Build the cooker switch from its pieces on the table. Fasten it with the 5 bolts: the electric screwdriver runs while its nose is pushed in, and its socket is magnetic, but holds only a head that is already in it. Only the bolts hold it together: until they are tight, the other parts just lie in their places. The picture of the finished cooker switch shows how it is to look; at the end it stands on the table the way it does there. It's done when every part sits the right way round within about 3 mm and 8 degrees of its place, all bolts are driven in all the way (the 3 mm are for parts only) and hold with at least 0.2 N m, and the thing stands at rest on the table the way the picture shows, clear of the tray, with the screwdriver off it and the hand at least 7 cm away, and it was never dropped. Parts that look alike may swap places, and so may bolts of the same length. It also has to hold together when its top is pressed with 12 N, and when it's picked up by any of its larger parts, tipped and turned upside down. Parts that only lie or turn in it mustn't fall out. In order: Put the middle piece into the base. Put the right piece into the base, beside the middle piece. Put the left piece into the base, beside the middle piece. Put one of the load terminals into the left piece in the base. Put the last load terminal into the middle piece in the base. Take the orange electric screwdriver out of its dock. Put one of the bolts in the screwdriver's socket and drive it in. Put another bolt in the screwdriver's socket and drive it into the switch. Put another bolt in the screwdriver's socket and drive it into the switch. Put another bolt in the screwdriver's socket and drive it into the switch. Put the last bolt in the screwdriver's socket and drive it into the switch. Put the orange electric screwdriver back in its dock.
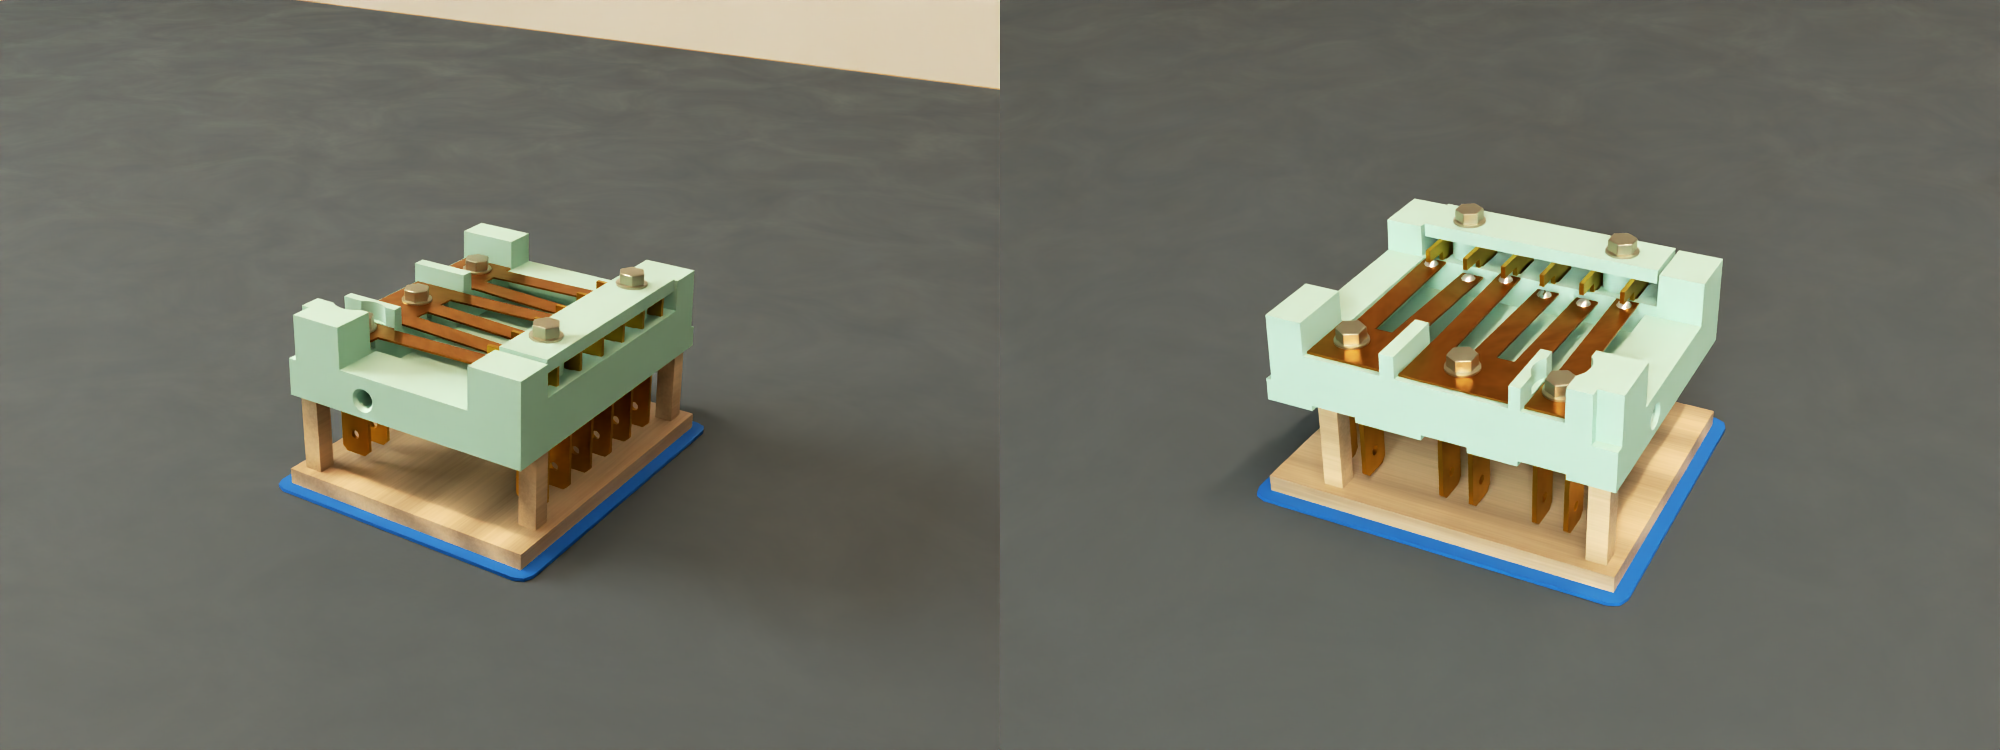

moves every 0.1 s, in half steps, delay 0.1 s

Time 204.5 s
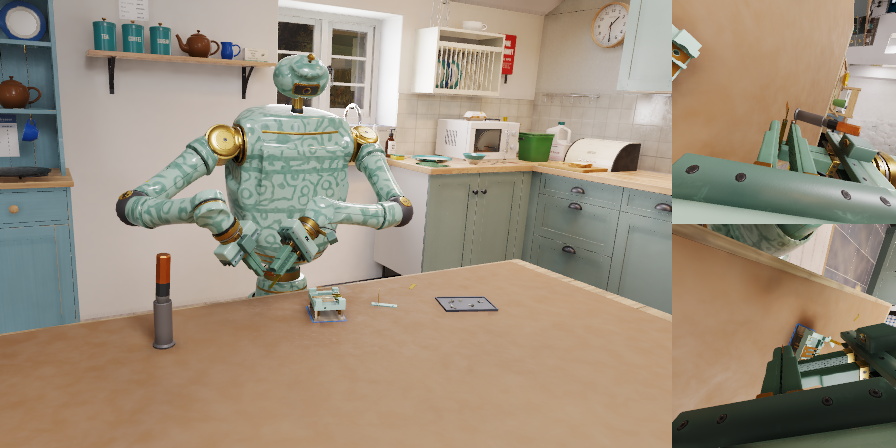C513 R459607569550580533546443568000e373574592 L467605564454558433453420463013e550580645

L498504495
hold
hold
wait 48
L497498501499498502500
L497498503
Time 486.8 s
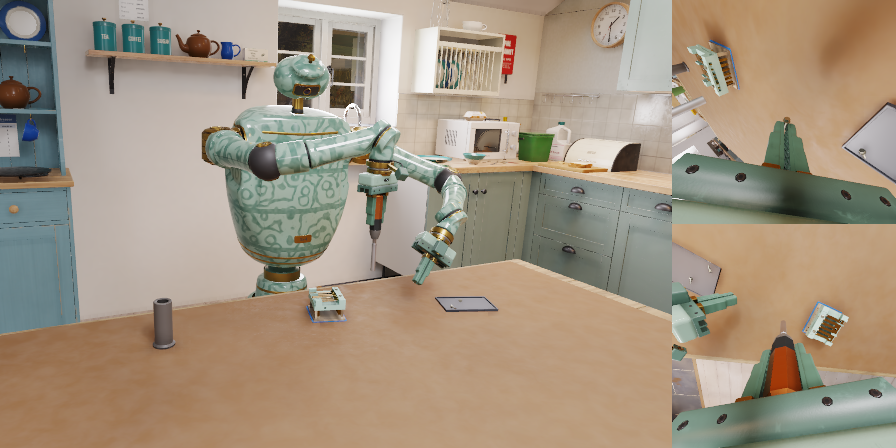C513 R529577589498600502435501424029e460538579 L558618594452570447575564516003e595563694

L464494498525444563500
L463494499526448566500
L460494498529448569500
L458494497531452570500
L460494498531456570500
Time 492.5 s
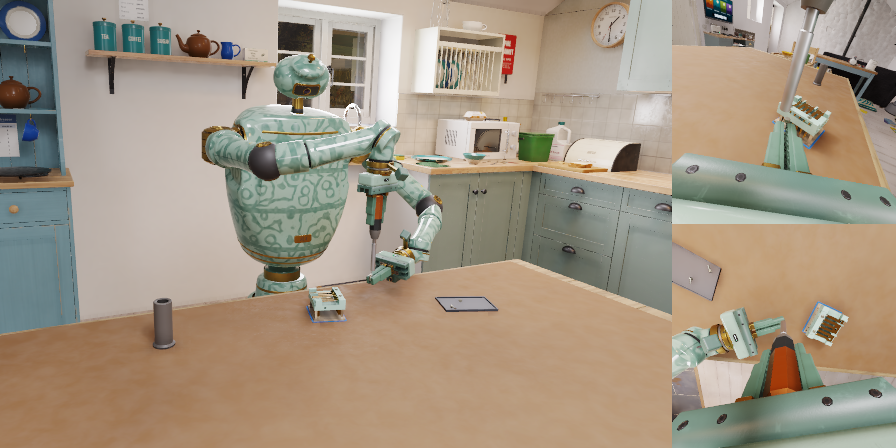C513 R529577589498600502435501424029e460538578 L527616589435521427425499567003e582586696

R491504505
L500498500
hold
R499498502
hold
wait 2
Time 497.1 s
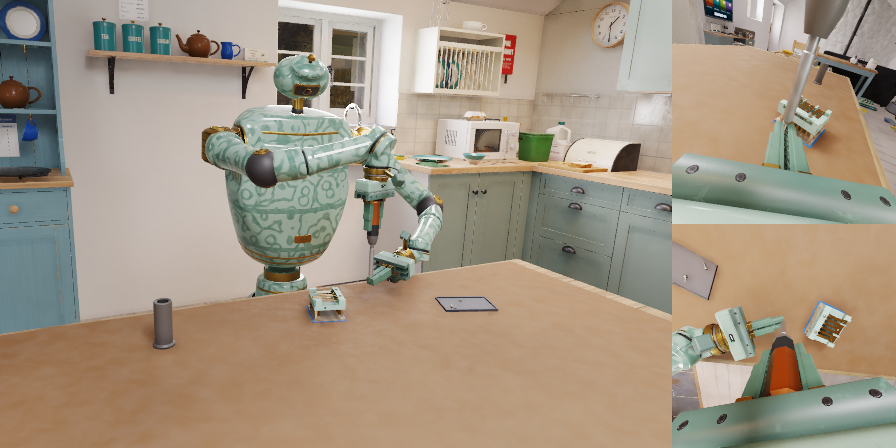C513 R527582590499600502435501424029e458543578 L527617589435521427425499567003e583586696

R498510499 L496492498485500511500
L494492498483500514500e446556518
R499508502 L494492498482500516500
L496494498483500514500e446546509
L498494499487498510500
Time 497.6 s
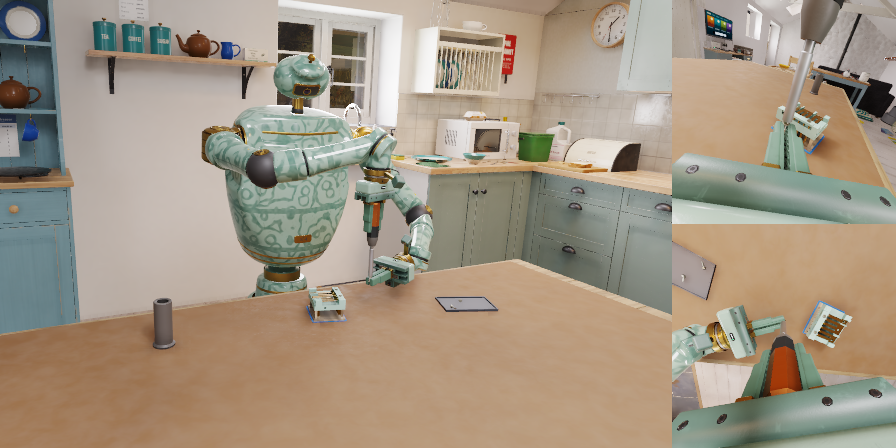C513 R527582590498600501435500424029e459543578 L527617588433506426426500567003e571598699

R498502499 L498494499493498506500
R498494499 L498494499497500503500
R497494501
hold
R499502502
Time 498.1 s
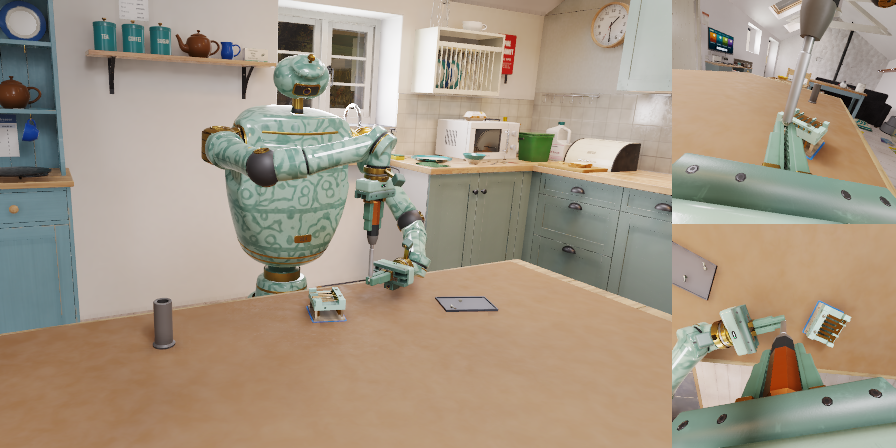C513 R527581590499600501435500424029e459542578 L527616588434501425425500566003e568600699

hold
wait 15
R497500501
R497496501
R498490499
R501484498
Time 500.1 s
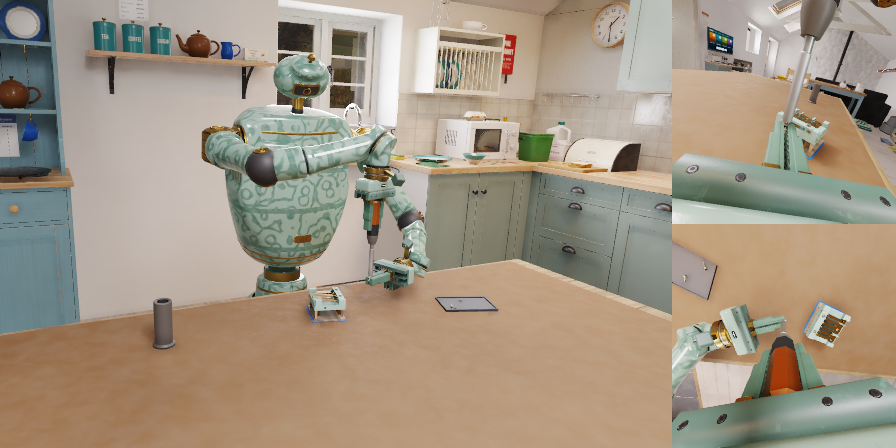C513 R527581590499600501435500424029e459541578 L527616588434500425425500566003e568600699

R502484496
R503488497
R503492497
hold
R499496502
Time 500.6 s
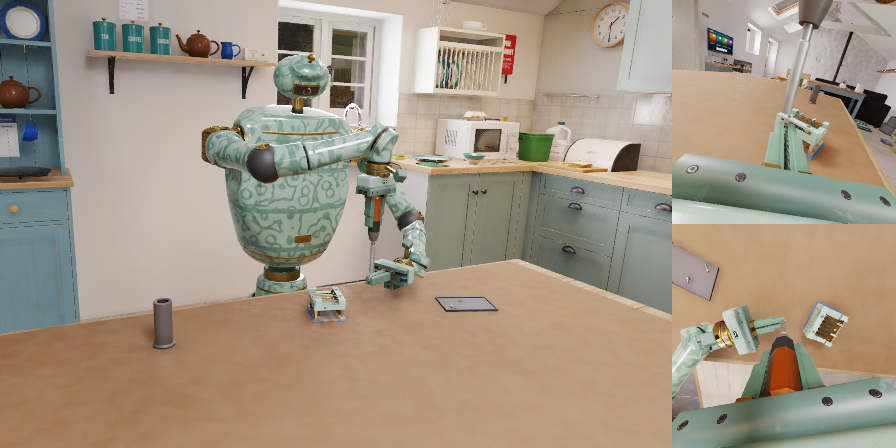C513 R528578589498600502435500424029e459539578 L527616588434500425425500566003e568600699

hold
hold
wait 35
R498500504
R497506507
R496510505
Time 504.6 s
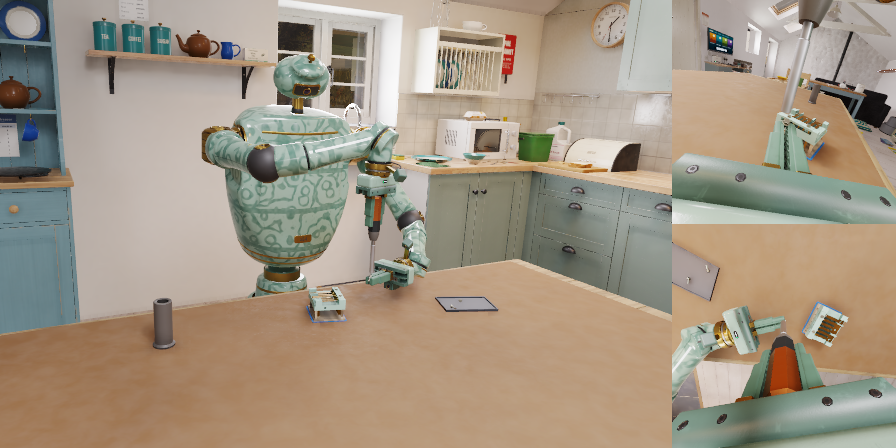C513 R528579589499600502435500424029e459540578 L527616588434500425425500566003e568600699

R497510501
R500510500
R499508502
R500506500500500500500
R498508499
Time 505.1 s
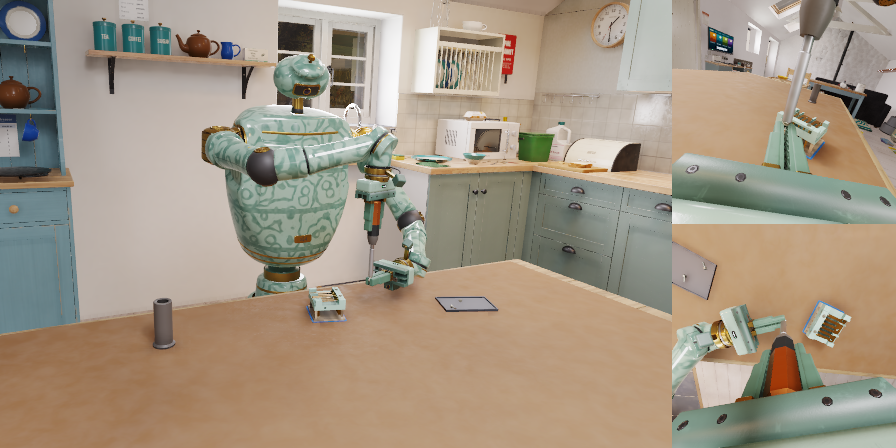C513 R528581590498600502435500424029e459542578 L527617588434501425425500566003e568600699

R500510500
R500510500
R501508503
R501508503
R498506504
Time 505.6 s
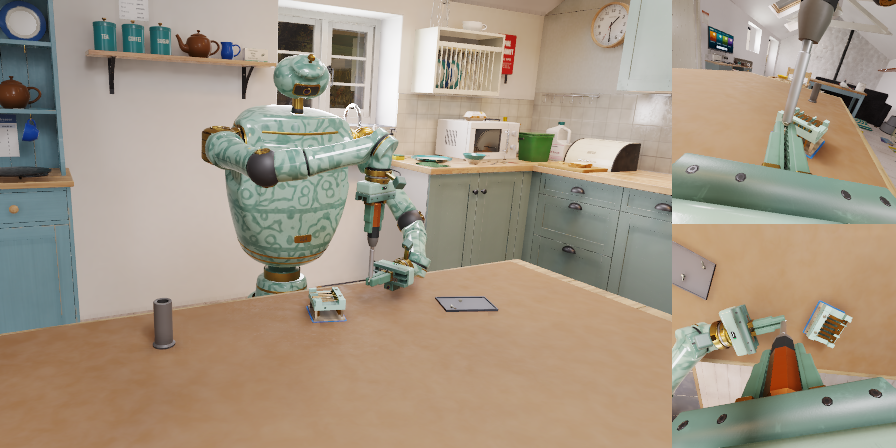C513 R528582589498600502435500424029e459542578 L527617588434501425425500566003e568599699

R497506503
R497506501
R496506498
hold
hold
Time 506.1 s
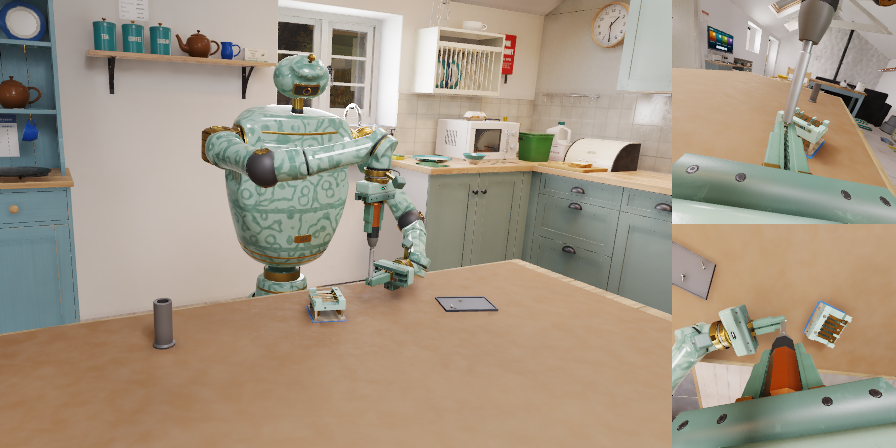C513 R528582589498600502435501424029e459542578 L527617588434501425425500566003e568599699

R499500502
R501494503
R501496503
R499500502 L499496502
hold
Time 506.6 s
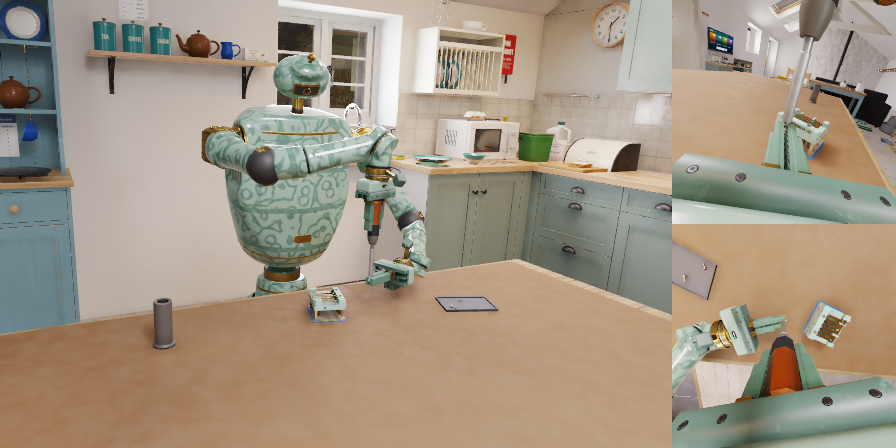C513 R528581590498600502435500424029e459541578 L527616588434501425425500566003e568599699

hold
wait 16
R499498502
R500494500
R500490500
R501484498
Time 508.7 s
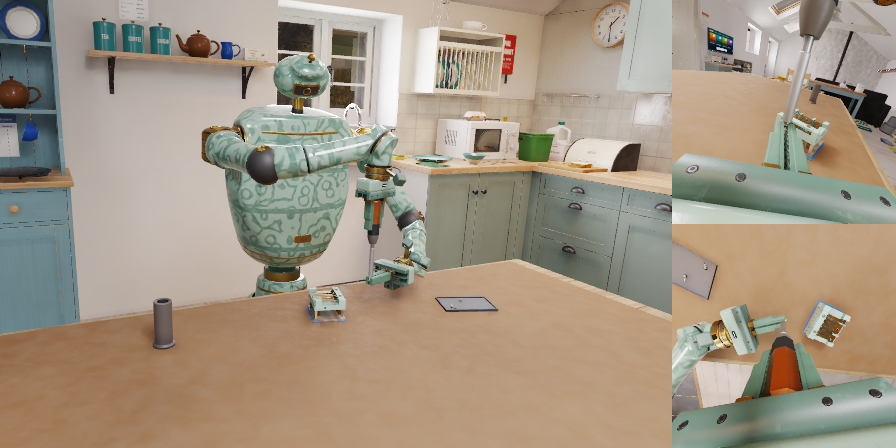C513 R528580589498600502435500424029e459540578 L527616588434500425425500566003e568599699

R502484496
R502488496
R501492498
hold
hold
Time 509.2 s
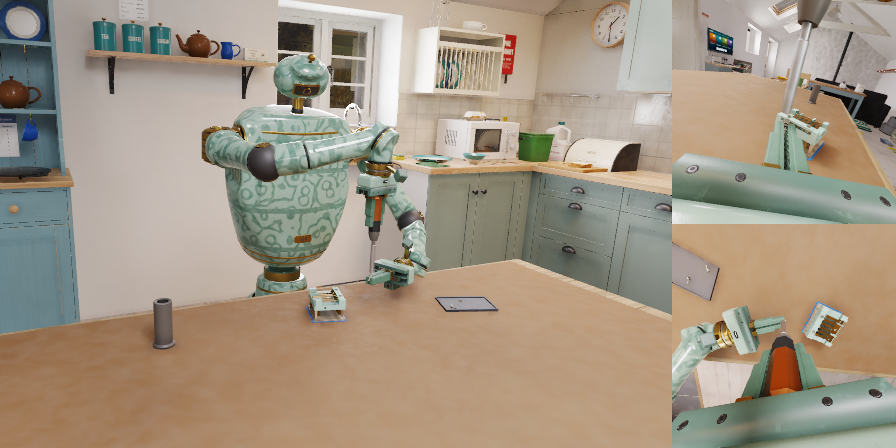C513 R528578589498600502435500424029e459539578 L527616588434500425425500566003e568600699

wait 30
R499498502
R498500506e500510500
R497502507 Le493506501
R498502506
R497500503
hold
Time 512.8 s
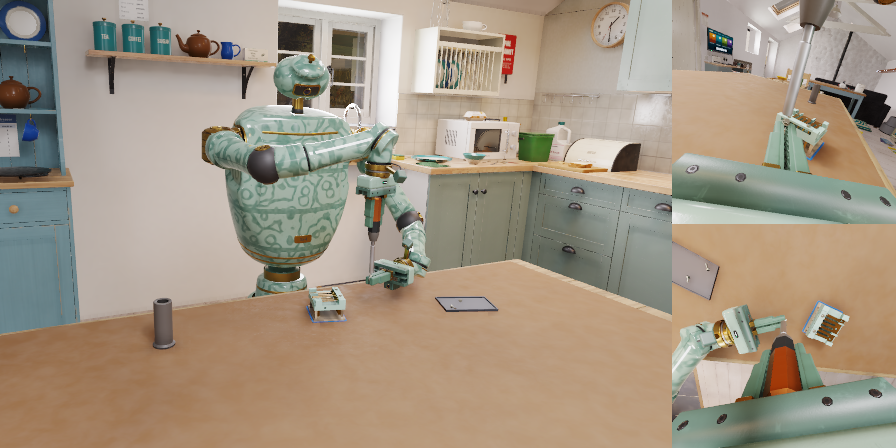C513 R528579589498600502435500424029e459540578 L527616588434500425425500566003e567600699

R499498502
hold
R499498502
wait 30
R500500500 L499500502506500496500
R500504500 L501500503514500488500
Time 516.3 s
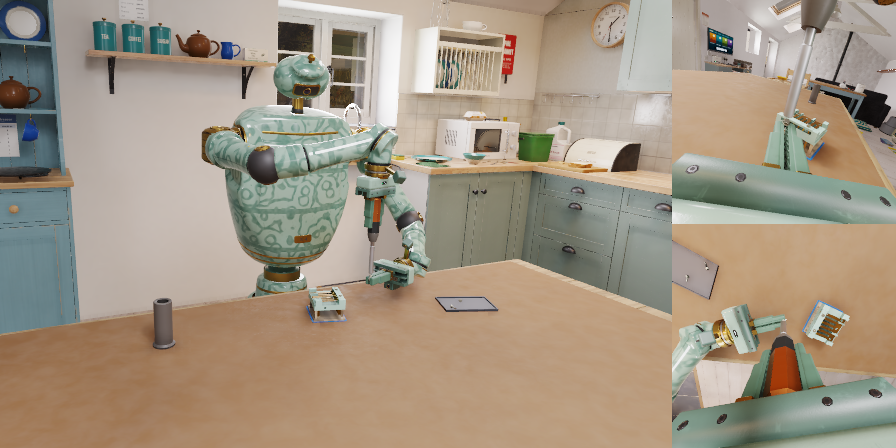C513 R528579590498600502435500424029e459541578 L527616588434501425425500566003e568600700

R500506500 L501498503519500482500
R500508500 L501500503521500481500
R499506502 L503500503514500487500
R499508502
R499510502 L499494502
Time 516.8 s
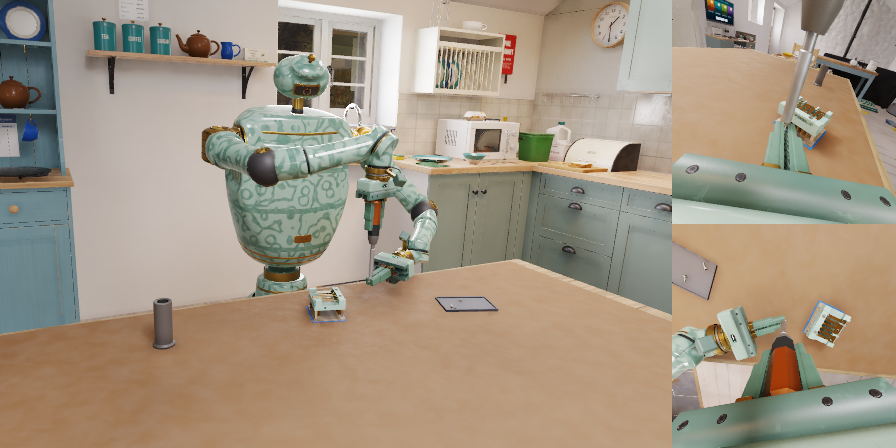C513 R528581590499600502435501424029e459542578 L527617589435521427425500566003e579589697

R498510499
hold
R497508501
L498492499493500506500
R497508501 L498492499486500512500
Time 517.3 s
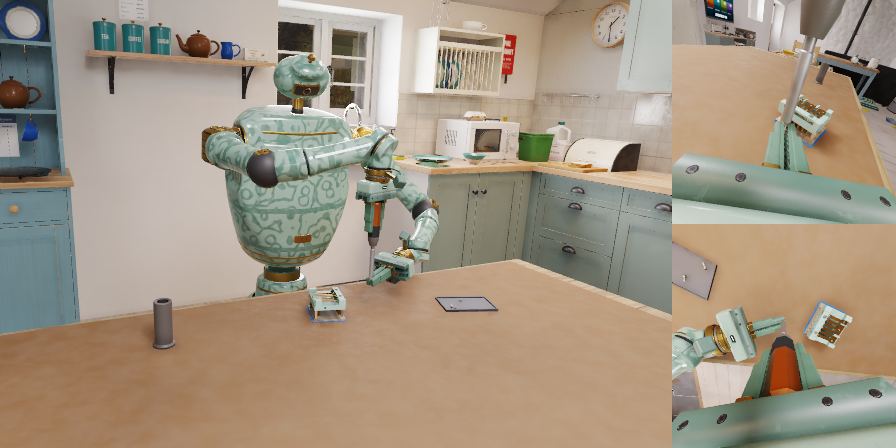C513 R528582590498600502435501424029e459543578 L527617588435521427425500566003e578591698

L496494498482500516500
L495492496482500516500
L496492498483500514500
L498492499486500512500
R497504501
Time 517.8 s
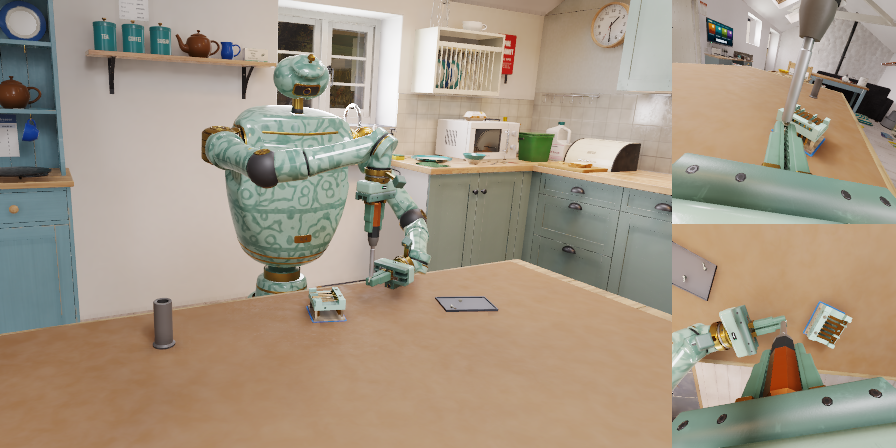C513 R528582590499600502435501424029e459543578 L527617588433502425425500567003e567600699

R497498501 L498494499497500503500
R497496501
hold
hold
hold
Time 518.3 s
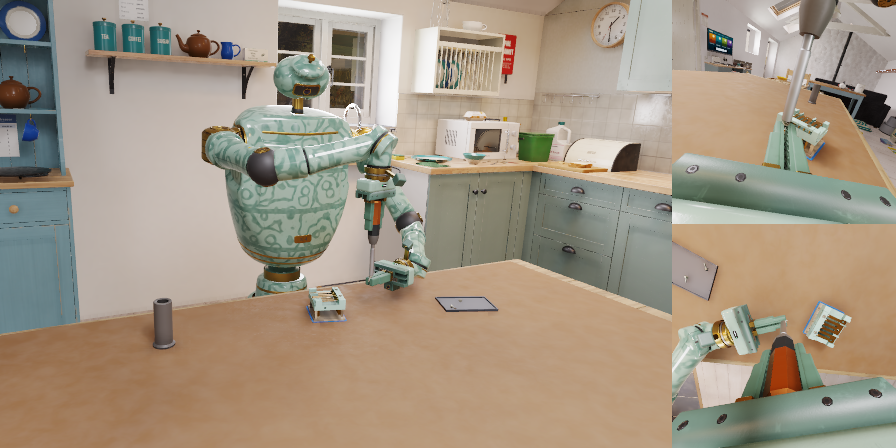C513 R528581589499600502435501424029e459542578 L527616588433500425425500567003e567601699

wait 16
R497498501
R498494499
R501488498
R503484499
R503484499
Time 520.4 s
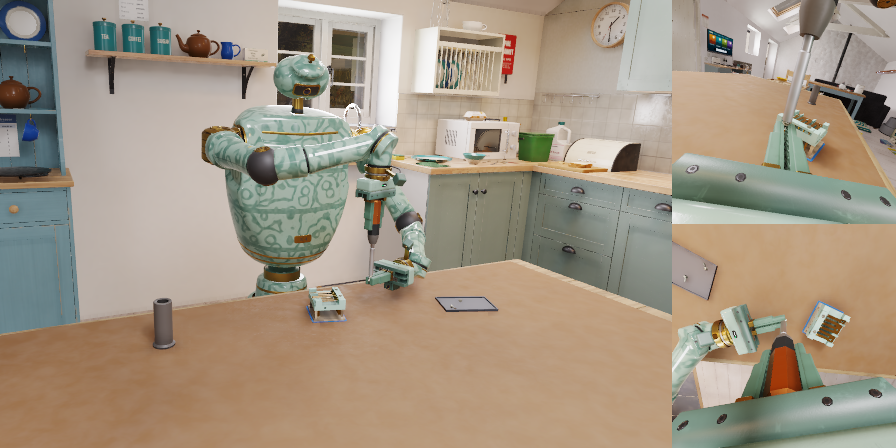C513 R528580589498600502435500424029e459540578 L527616587433499425425500567003e567601699

R503488499
hold
hold
L499500502
hold
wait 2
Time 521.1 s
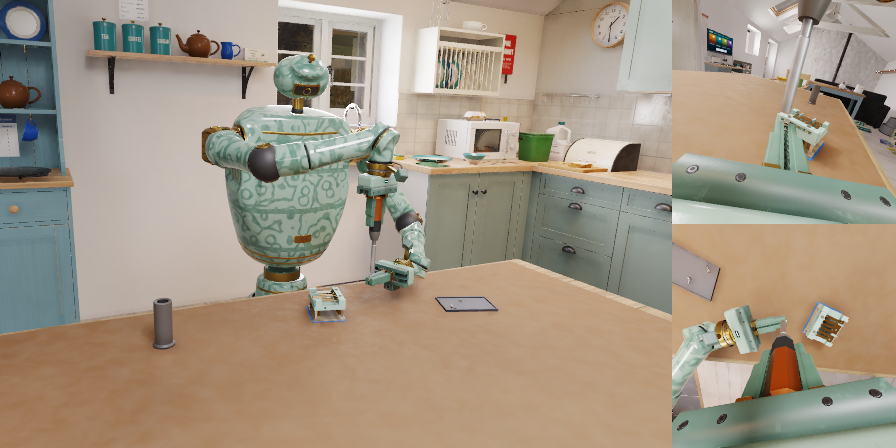C513 R529578589498600502435500424029e460539579 L527616588433500425425500567003e567601699

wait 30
L503500503
L509500510e497502512
L523500518504500495500e505498519
L547504522511500485500
L568510525519500476500
L579514519528502464500
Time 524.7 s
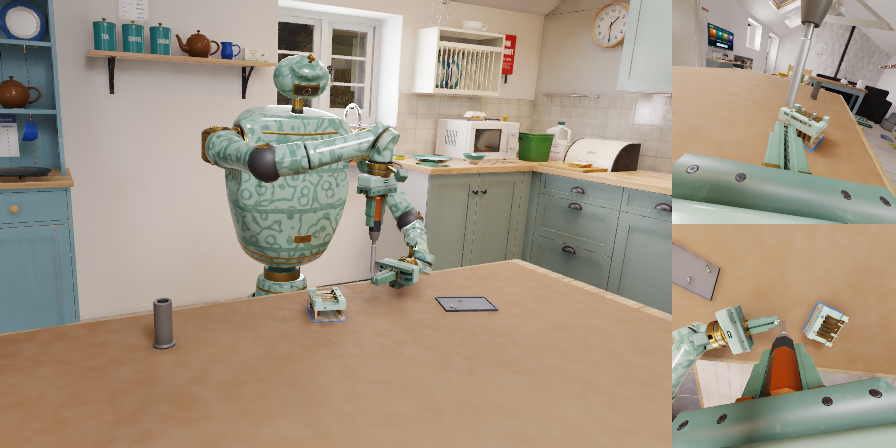C513 R529578589498600502435500424029e460539578 L536618592434512426425502566003e573596704

L584516512536504457500
L591518506539504454500
L595518508539504454500
L596518509540506452500
L596514509539506454500
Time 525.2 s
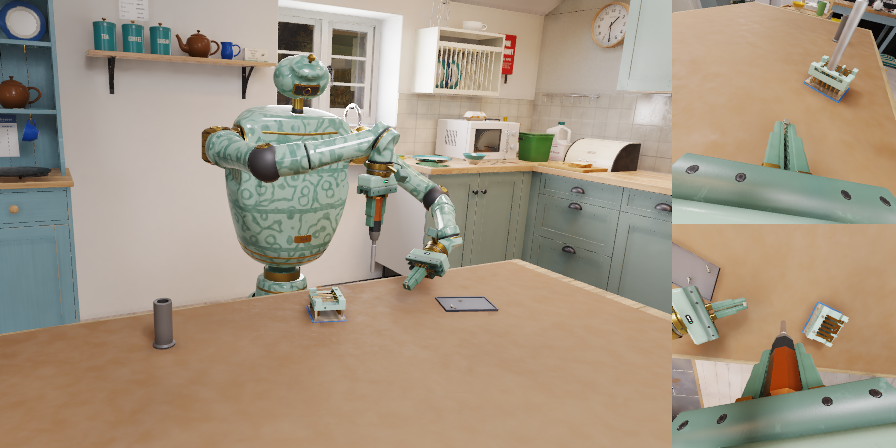C513 R529578589498600502435500424029e460539578 L558622594445557439430508571003e591573697

L596510509541506455500
L596510511541508455500
L596508511543508455500
L594508514543510455500
L592508513543510455500
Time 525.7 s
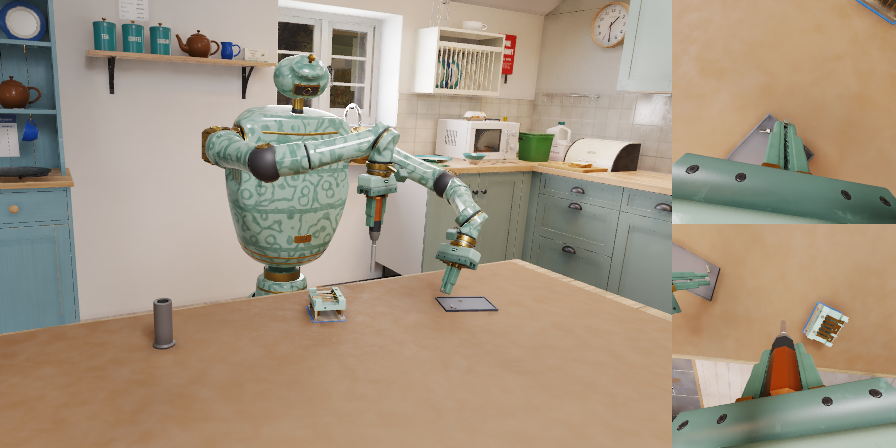C513 R529578589498600502435500424029e460539579 L585625597474592471438507578003e593561682

L582512511541510461500
L563520510532508470500
L540526508519506480500
L517526505508504491500
L501520503503502497500
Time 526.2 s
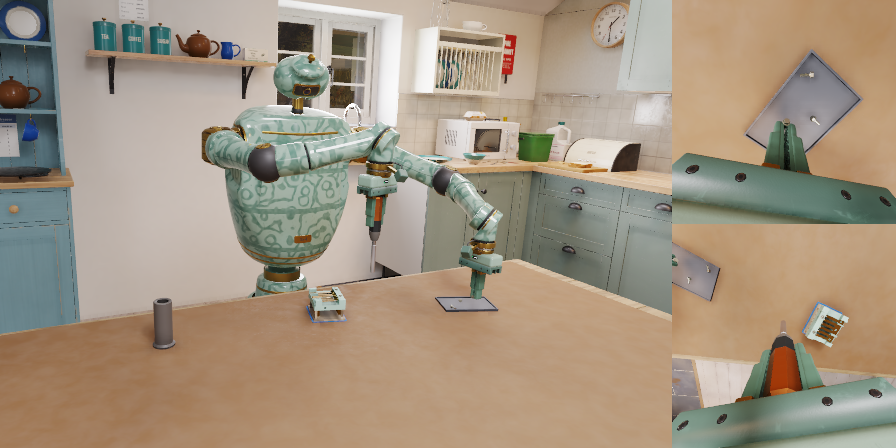C513 R529578589498600502435500424029e460539578 L604631600500600499445500583003e589559669

L497510501
hold
L496500498
hold
hold
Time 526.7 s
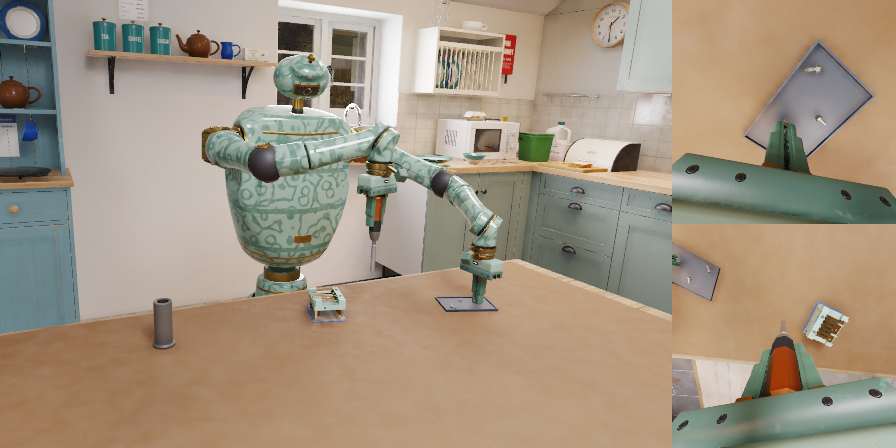C513 R529578589498600502435500424029e460539579 L603632600500600500445500584003e588560668

hold
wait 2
L499500502
L499504502
L497508501
L497508501
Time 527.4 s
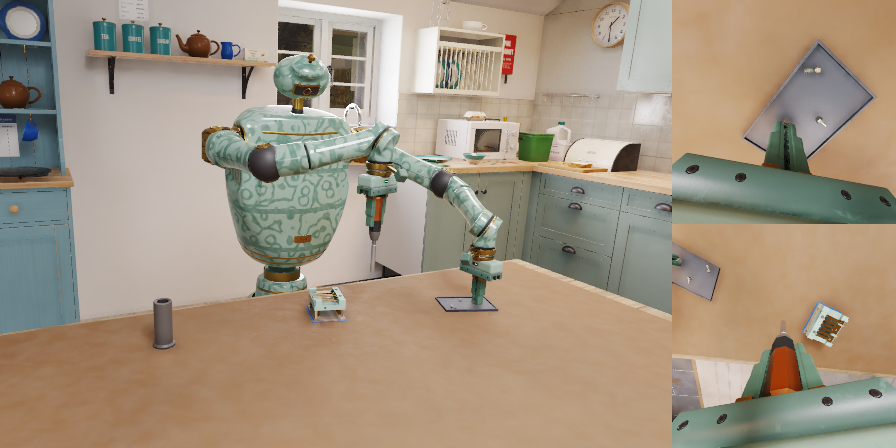C513 R529578589498600502435500424029e460539579 L603634600500600500445500584003e588561668

L497506501
L499506502500500500514
L497506501500500500510
hold
L500502500
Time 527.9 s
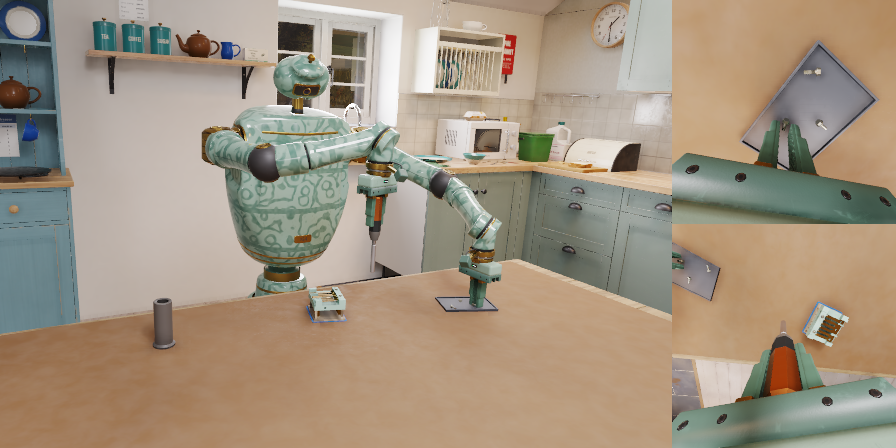C513 R529578589498600502435500424029e460539579 L603634600500600500445500584013e587561668

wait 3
L500498500
L500494500
L506482502
L508470506
L508470508
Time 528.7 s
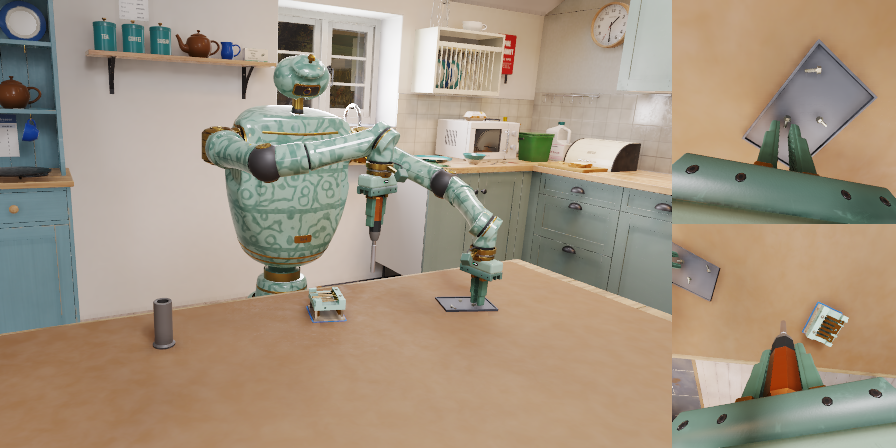C513 R529578589498600502435500424029e460539578 L604631600500600500445500584013e589559669

L506478507
L503488503
hold
hold
hold
L499498502
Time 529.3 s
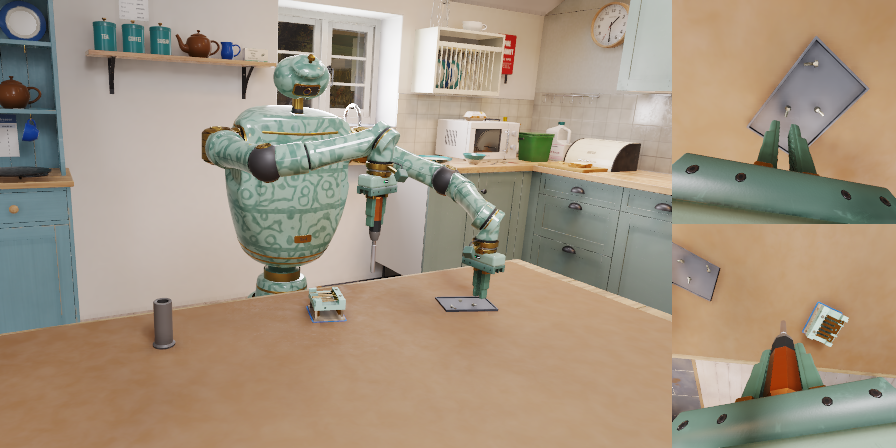C513 R529578589498600502435500424029e460539578 L605628601500600500445500584013e590558670

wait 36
L496504500
L492510499500500500496
L493518497500502500500
L495524496
L494520498
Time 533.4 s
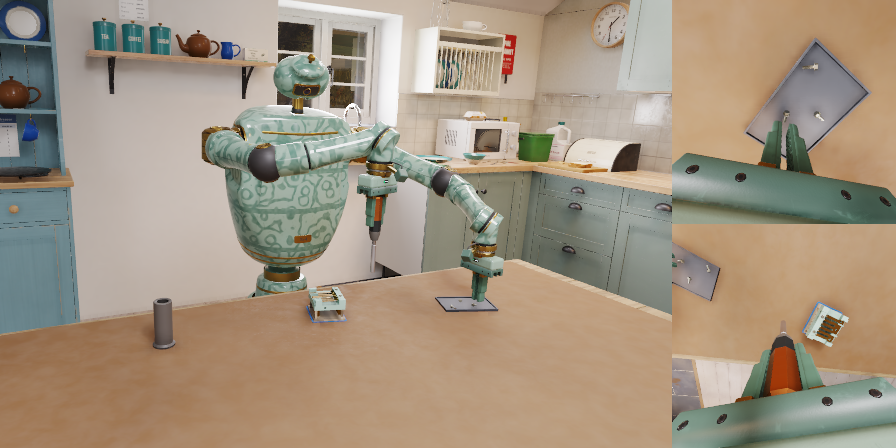C513 R529578589498600502435500424029e460539579 L604632600500600500446500584008e588560669

L496514500
L497508501
L498504499
L500502500
hold
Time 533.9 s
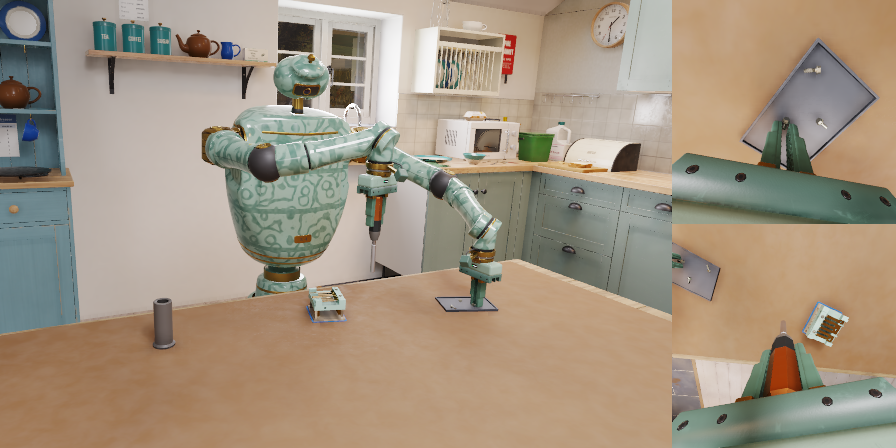C513 R529578589498600502435500424029e460539579 L603634600500600500446500584008e587561668

hold
L499502502500500500497
hold
hold
L499502502500500500497
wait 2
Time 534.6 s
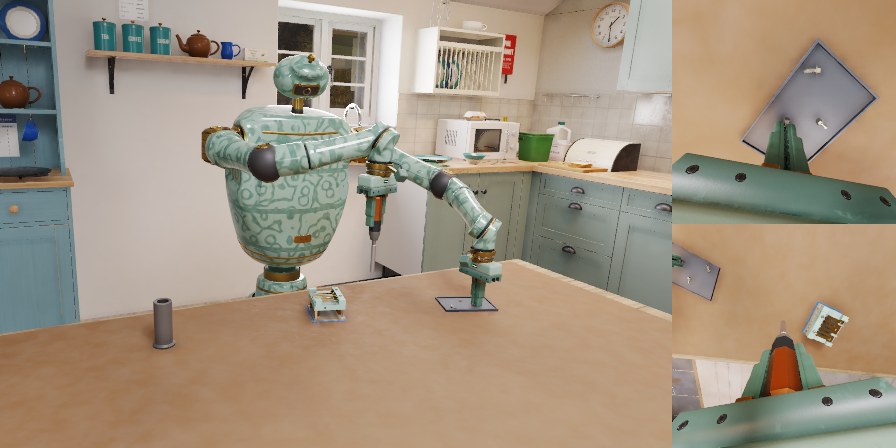C513 R529578589498600502435500424029e460539579 L603634600500600500446500584003e587561668

L500502500500500500505
hold
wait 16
R500496500 L500498500
R498492499 L500486500
R497488501 L498468499499500502500
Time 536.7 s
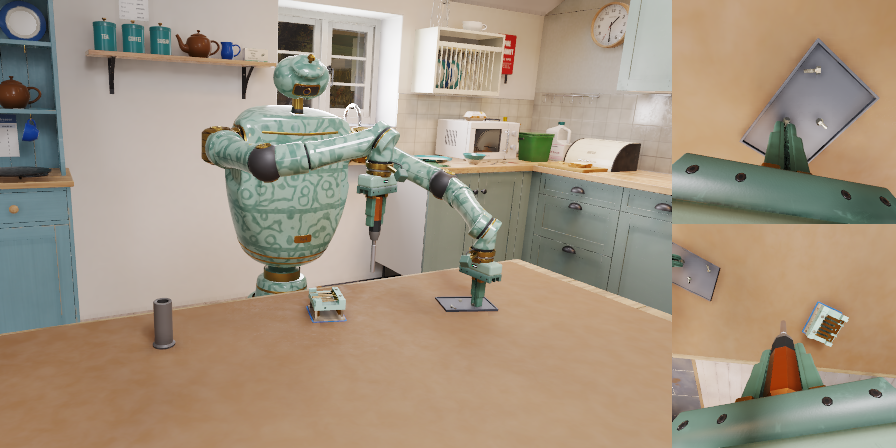C513 R529578589498600502435500424029e460539578 L603634600500600500446500584003e588561668

L489448500496500505500
R497496501 L475440498490498509500
L451450497482494516500
L426464494474492526500
L408480491465490535500
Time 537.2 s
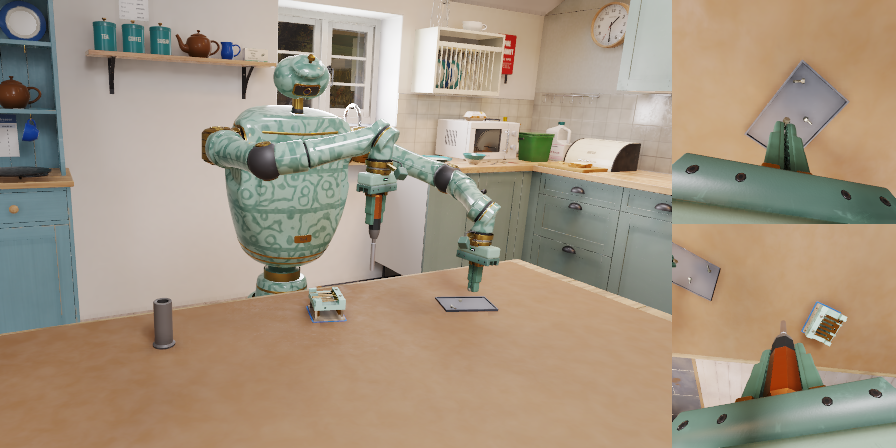C513 R528577588498600502435500424029e460538578 L596622599492599489443504582003e593557677

R499498502 L399488487460490542500
L393492485460490544500
L393492485461490544500
L394494489461492544500
L396494494461492544500
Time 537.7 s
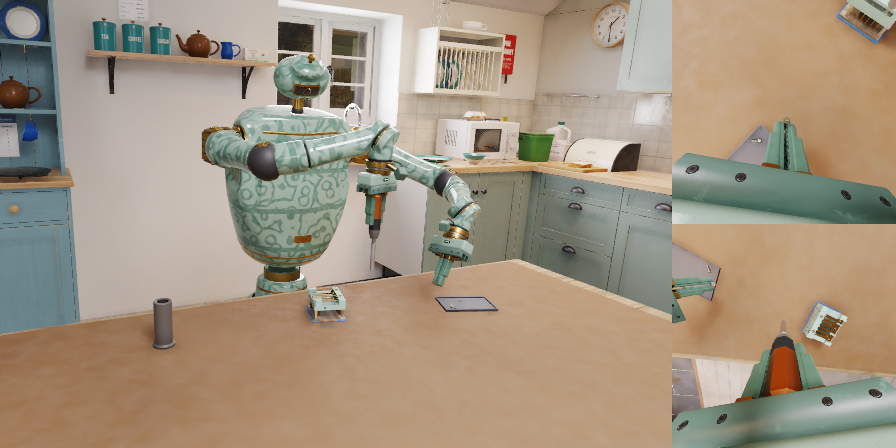C513 R528577588498600502435500424029e460538578 L568619595460580455434508574003e594567693

L392492493461492546500
L391488490462492547500
L395486492462494547500
L405486492467494542500
L420490488472494534500
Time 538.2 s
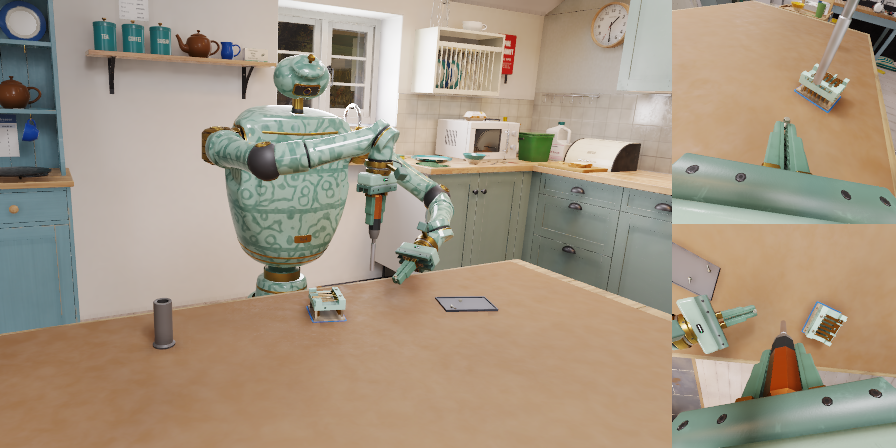C513 R528577588498600502435500424029e460538578 L540617593438539432427503568003e584584701

L437494484481496524500
L456500481490498513500
L475502483496500505500
L489502491
hold
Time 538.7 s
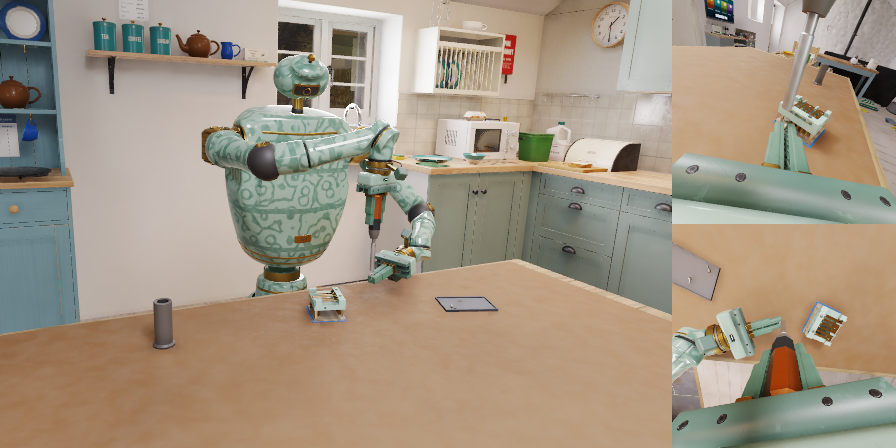C513 R528577588498600502435500424029e460538578 L528616589435520427425500566003e576593699

hold
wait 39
R497498501
R497502503
R498504506
R498504506
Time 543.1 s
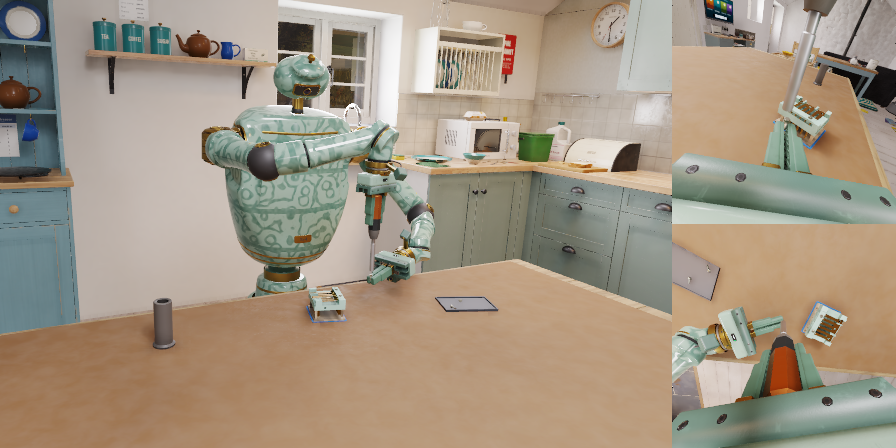C513 R528578589498600502435500424029e459539578 L528616589435521427425500566003e576593699

R498502506 L499498502
hold
hold
R500498500
hold
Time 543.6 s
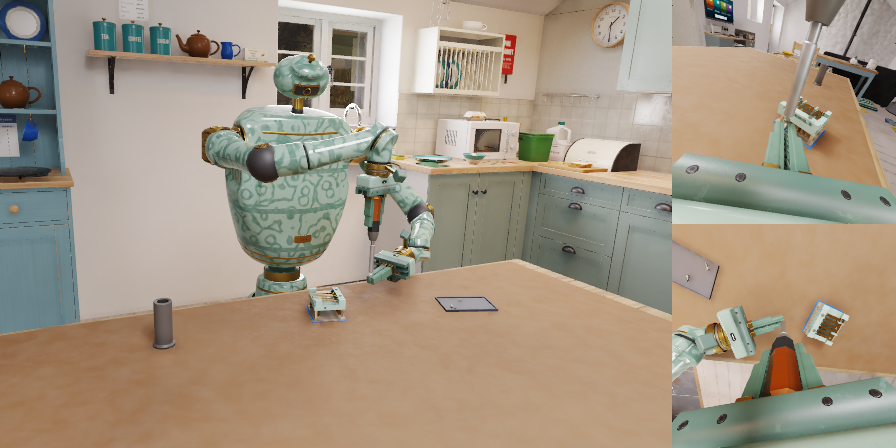C513 R528578589498600502435500424029e459539578 L528616589435521427425500566003e576593699

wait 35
R499498502
R499500502
R499504502
R498506504
R498506504
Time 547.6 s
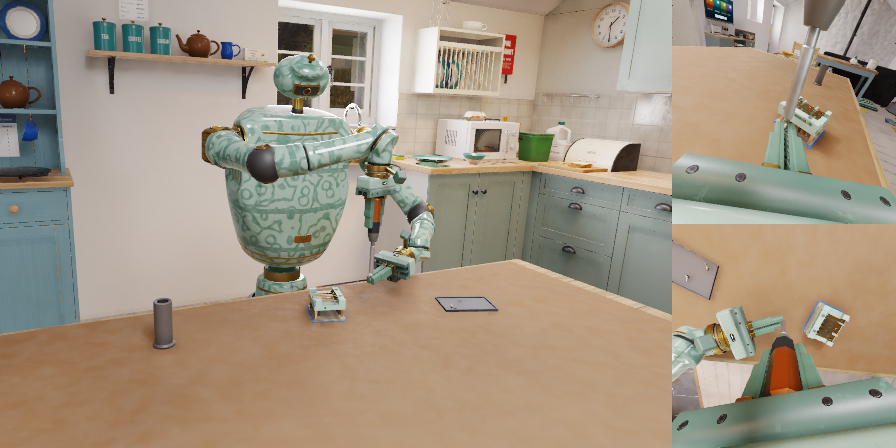C513 R528580590498600502435500424029e459540578 L528616589435521427425500566003e576593699

R499506502
R500506500
R500508500
R499508502
R499508502
